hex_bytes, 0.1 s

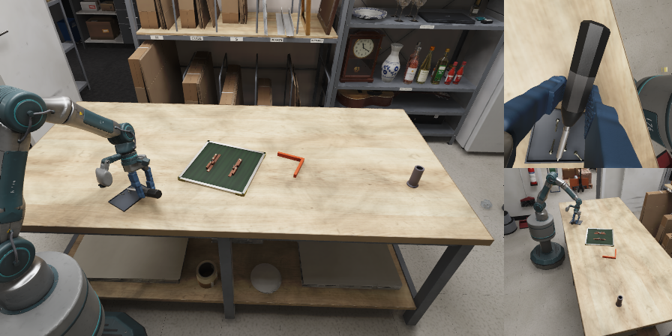R -422 870 894, 22 91 -35, -59 -15 -79, 32. Base. Camera 926, 1 63 77, 100 -1 0

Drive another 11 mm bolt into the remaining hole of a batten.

8137FF7EC800800800FE2800800800
